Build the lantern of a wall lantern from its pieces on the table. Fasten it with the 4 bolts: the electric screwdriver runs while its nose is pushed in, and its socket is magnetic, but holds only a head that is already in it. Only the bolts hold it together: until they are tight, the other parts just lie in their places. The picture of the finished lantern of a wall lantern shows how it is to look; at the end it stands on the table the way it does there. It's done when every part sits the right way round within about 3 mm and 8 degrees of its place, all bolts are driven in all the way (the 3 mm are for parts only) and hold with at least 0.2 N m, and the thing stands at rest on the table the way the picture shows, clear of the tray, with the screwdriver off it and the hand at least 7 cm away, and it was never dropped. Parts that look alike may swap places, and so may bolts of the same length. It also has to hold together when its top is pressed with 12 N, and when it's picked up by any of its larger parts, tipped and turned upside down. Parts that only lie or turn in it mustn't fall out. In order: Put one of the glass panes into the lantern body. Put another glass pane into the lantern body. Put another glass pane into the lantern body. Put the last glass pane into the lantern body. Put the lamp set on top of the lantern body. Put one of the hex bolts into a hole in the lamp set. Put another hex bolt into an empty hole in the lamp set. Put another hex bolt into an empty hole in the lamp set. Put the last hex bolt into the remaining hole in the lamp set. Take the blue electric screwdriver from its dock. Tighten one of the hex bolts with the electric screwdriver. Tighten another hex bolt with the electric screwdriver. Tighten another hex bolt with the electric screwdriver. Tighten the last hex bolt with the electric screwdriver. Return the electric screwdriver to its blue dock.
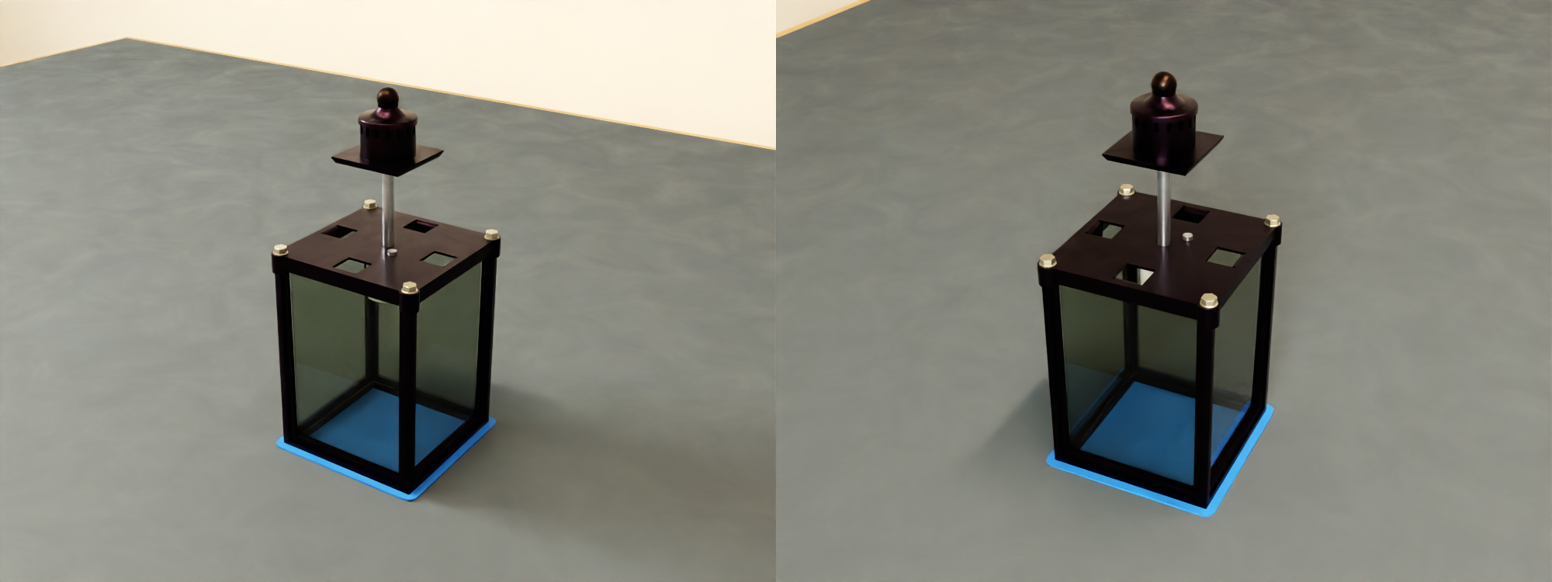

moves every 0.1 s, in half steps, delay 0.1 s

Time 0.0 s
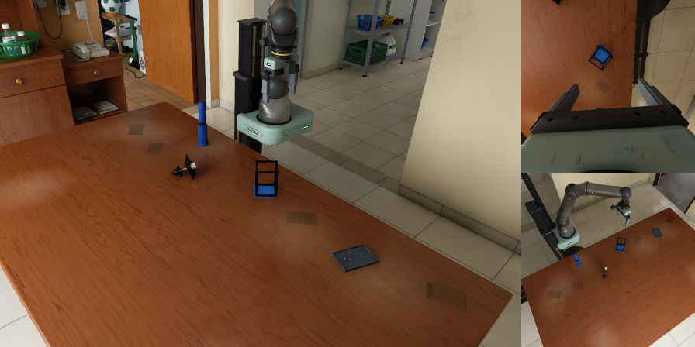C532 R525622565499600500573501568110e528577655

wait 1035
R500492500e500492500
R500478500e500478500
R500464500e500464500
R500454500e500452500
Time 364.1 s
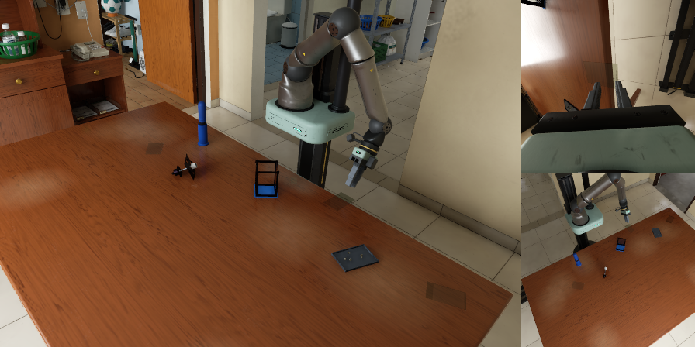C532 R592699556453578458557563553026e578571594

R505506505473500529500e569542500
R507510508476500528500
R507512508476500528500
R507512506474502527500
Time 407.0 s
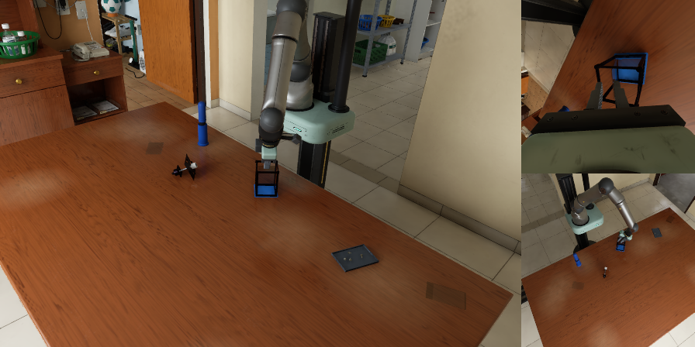C532 R516684566500590543503543410020e532561598

R499498522
R501500515
hold
hold
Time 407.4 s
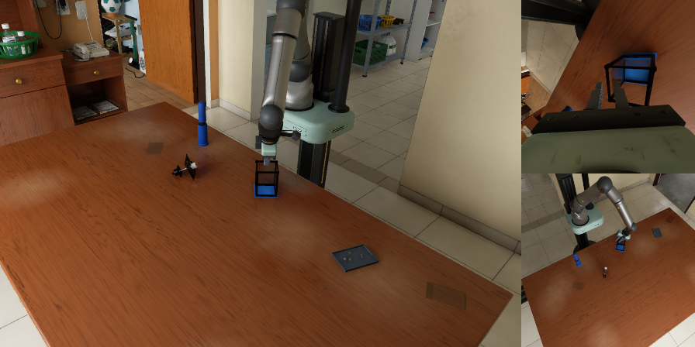C532 R516684569500590543503543410020e532560600

hold
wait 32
R500500502
R499500504
R499500506
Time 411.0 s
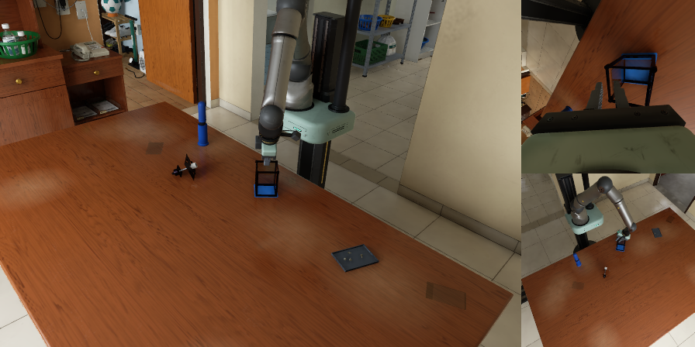C532 R516684569500590543503543410020e532560600

R499500506
R499500504
R499498504
R501498504
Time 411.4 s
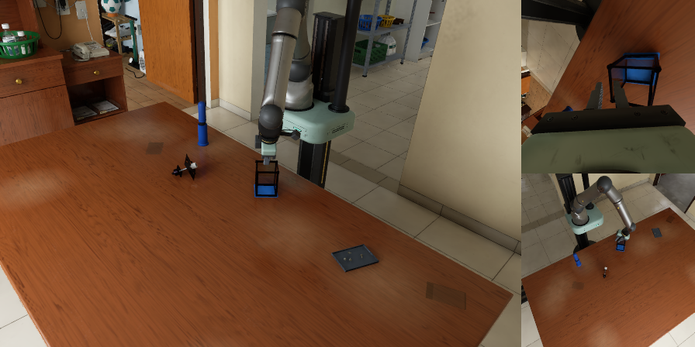C532 R516684570500590543503543410020e532559600

hold
hold
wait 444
R499496496
R498492491
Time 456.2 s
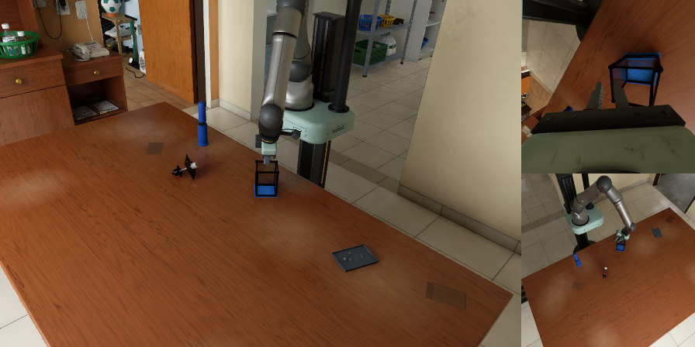C532 R516683570500590543503543410020e532559601

R500480490
R502470492
R501468494
R501474496
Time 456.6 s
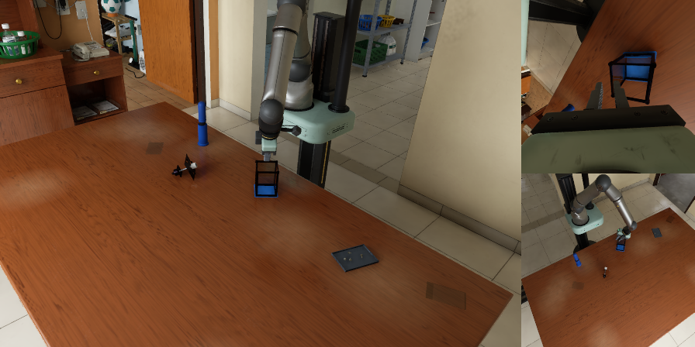C532 R516678568500590543503543410020e533557603

R500486498
hold
hold
R500500500
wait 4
B500505500
